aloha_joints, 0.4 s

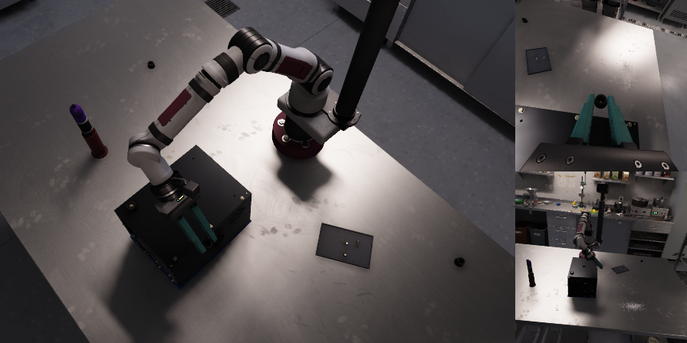R joints 3 40 78 21 86 35, 475 144 219, -1 68 -73, 99 12 10, 23. Camera 618 413 1078, -35 -33 -88, -73 68 4
[0.047, 0.698, 1.359, 0.368, 1.494, 0.609, 0.29]

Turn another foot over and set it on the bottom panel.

[0.193, 0.924, 1.061, 0.366, 1.777, 0.559, 0.00]
